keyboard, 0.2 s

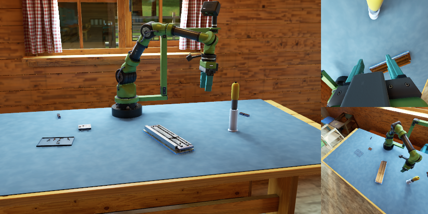R 211 355 1572, -6 100 -1, 19 0 -98, 66. Camera 570, 0 28 96, 100 0 0

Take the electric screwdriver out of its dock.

> d22 r12 i1 e2 l8
